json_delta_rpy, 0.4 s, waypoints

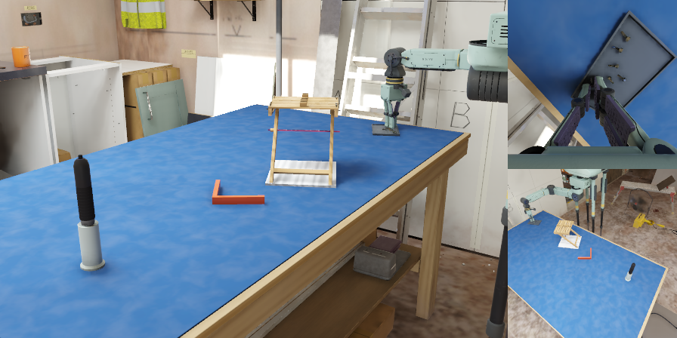R 656 -417 21, 0 0 -100, 50 86 0, 6. Base. Camera -122 1554 529, 56 -77 -32, -81 -58 -1

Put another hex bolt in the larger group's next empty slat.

{"arm": {"position": {"x": -4.9, "y": 107.0, "z": 72.7}, "rotation": {"roll": 0.1, "pitch": 0.0, "yaw": -24.2}, "grip": 0.04}, "base": {"forward": 0.1, "left": 0.1, "turn_left": 0.0}}
